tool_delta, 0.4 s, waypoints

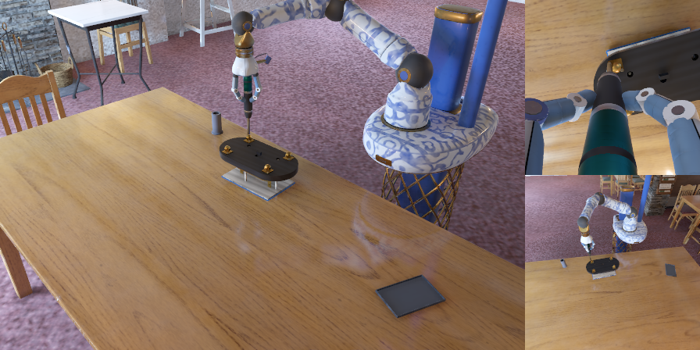R -54 669 1530, 3 100 0, 5 0 -100, 21, tips 0 -25 145, 16 7 145, -11 5 146. Base. Camera 933, 0 54 84, 100 0 0

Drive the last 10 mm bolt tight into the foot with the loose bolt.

R500501502500500500485t501533480i468471467m521486484 B500500500
